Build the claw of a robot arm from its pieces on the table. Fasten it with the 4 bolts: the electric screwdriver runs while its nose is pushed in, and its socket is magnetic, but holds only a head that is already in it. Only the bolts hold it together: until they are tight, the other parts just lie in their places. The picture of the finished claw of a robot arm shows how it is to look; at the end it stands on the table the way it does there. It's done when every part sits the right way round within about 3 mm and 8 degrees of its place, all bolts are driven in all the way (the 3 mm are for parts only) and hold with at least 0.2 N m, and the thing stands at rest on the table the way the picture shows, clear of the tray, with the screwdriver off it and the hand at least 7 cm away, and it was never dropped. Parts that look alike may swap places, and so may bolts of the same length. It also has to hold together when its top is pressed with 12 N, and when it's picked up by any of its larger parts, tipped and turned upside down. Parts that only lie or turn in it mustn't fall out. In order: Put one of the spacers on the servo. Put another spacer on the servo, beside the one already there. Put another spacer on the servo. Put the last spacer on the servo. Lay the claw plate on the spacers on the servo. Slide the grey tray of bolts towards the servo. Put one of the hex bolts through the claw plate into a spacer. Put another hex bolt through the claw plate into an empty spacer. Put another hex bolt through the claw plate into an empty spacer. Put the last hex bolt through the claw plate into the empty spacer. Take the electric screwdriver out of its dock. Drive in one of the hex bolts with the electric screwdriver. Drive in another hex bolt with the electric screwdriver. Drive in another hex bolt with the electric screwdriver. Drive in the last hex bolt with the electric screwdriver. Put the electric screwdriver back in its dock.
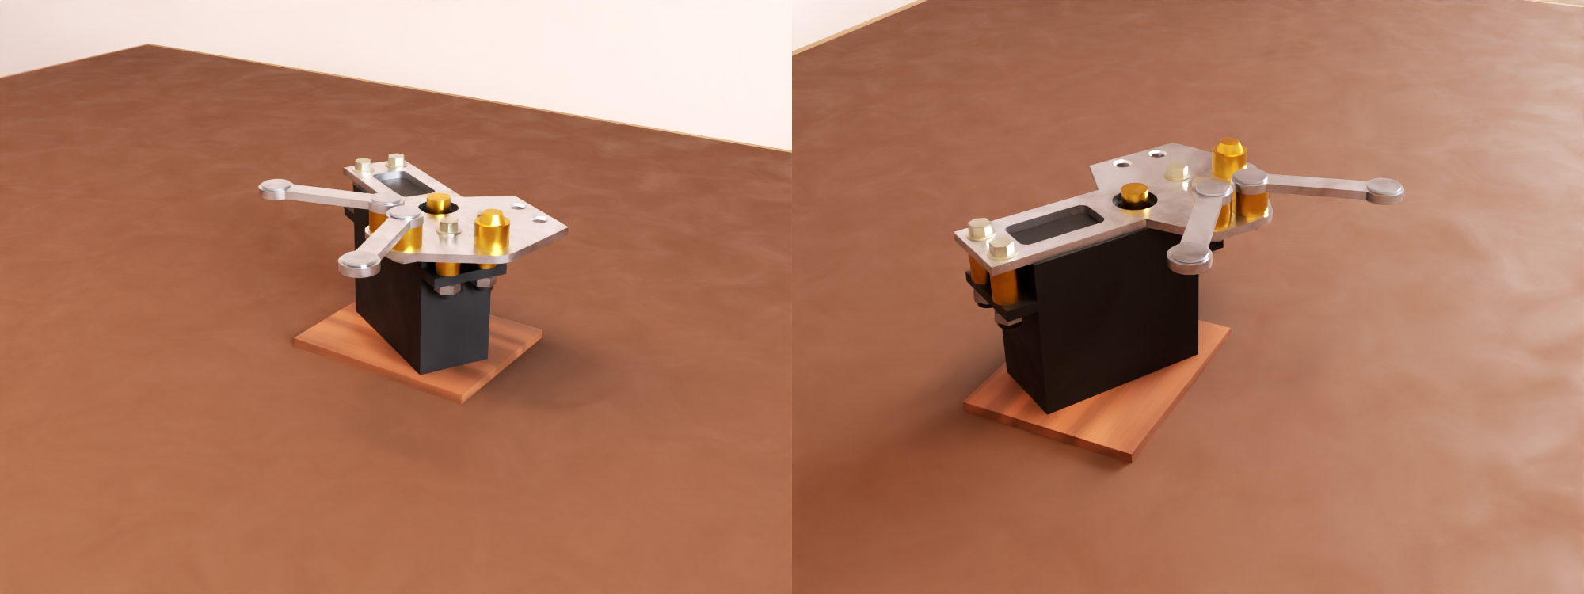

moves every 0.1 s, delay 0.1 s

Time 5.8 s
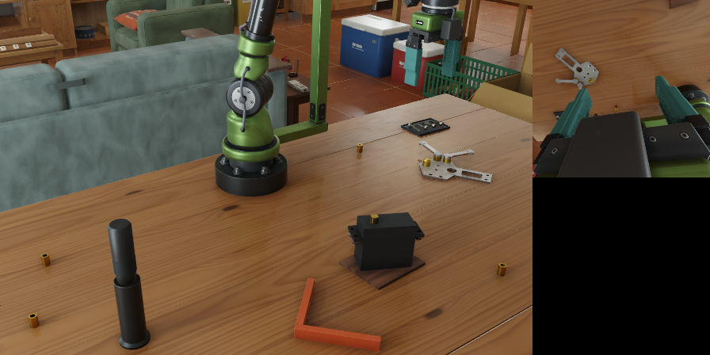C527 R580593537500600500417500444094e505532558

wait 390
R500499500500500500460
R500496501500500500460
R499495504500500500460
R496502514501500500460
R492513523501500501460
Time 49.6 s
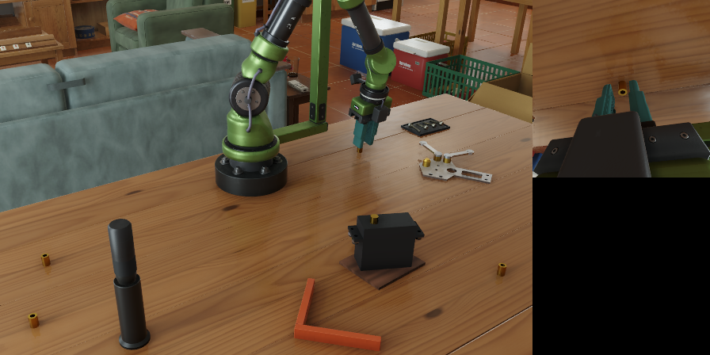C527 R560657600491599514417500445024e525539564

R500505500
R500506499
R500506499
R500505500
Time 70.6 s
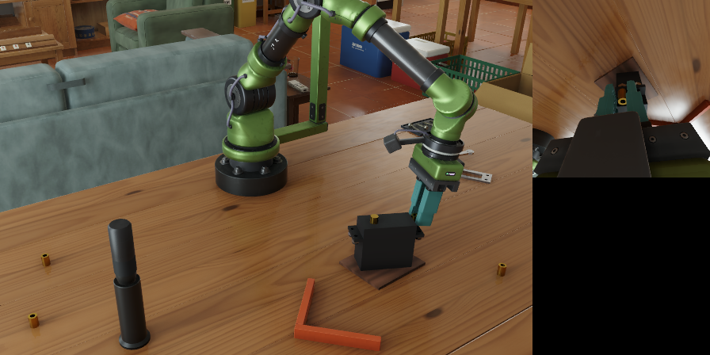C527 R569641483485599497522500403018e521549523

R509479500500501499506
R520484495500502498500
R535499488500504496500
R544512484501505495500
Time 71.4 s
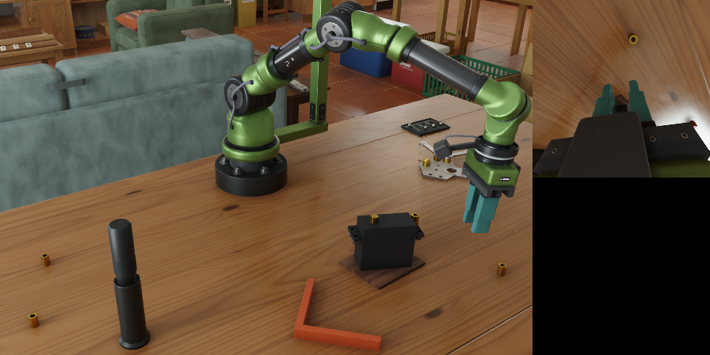C527 R596643474495600499512500401024e538569515

R531524488500504495500
R520522492500503497500
R509516496
R503509498500500499500
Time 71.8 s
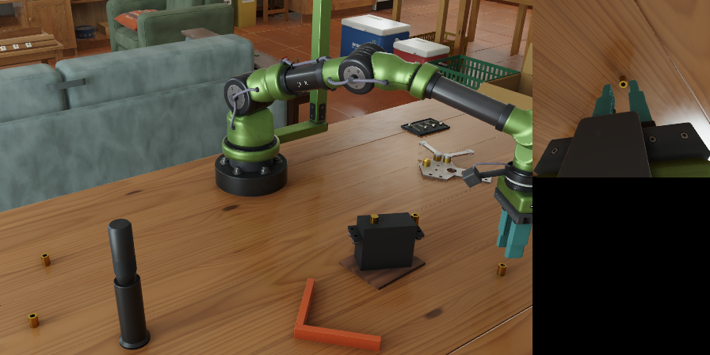C527 R607652470499600500506500400024e545583513

hold
hold
hold
hold
hold
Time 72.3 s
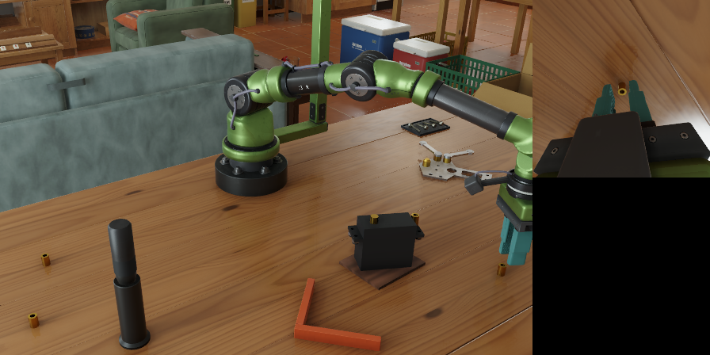C527 R608653470500600500506500400024e544583513

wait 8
R500501500
R500502500
R500504500
R500506500
R500506501
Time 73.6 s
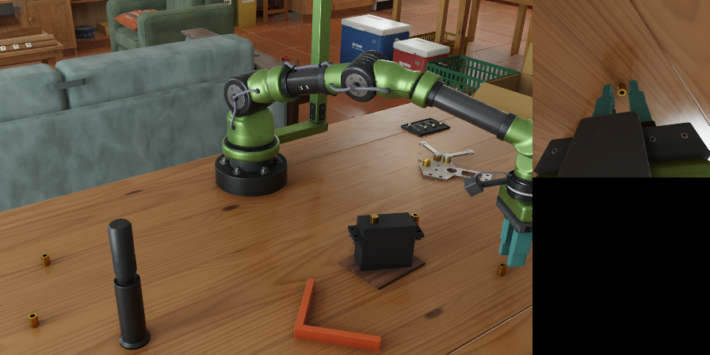C527 R608655470500600500506500400024e545584513

R500506501
R499506500
R499506500501500501500
R500505500
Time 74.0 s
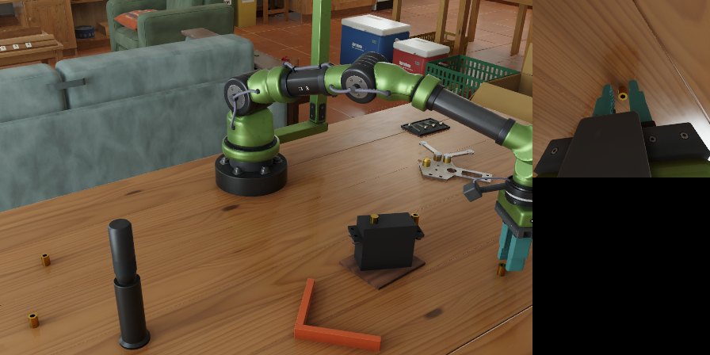C527 R607657470500600500506500400024e545585513

R500506501
R500505500
R500505500
hold
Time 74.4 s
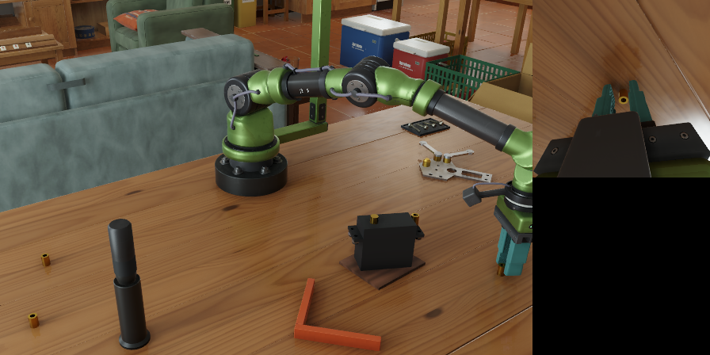C527 R607660470499600501506501400024e545586512

hold
hold
hold
Re503498504
hold
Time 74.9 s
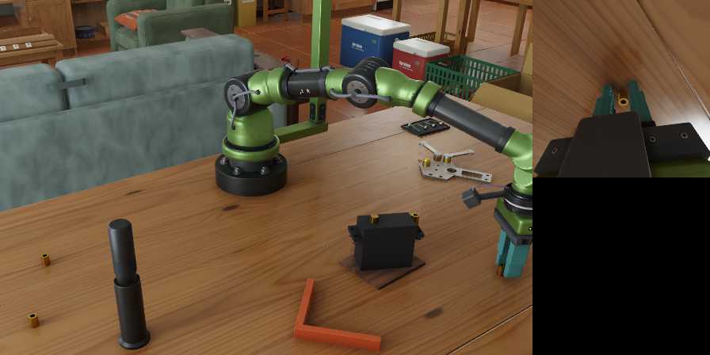C527 R607660470499600501506501400024e546586513

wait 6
R500500500500500500476
hold
hold
hold
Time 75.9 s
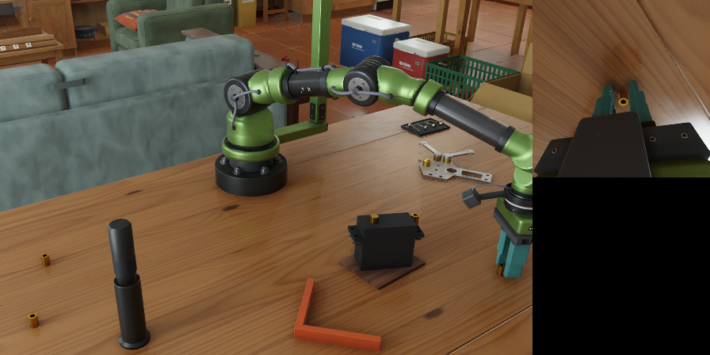C527 R607660470500600501506501400023e546586513

hold
hold
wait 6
R500496500
R500490500
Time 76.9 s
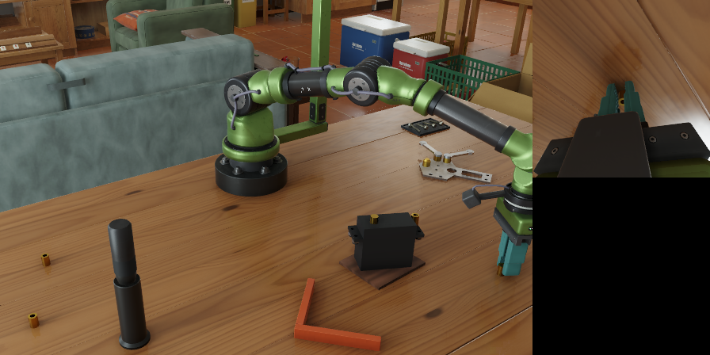C527 R607660470500600501506501400013e546586514

R497482500500502500500
R492475502500504500500
R480472503500508500500
R467472504500511500500
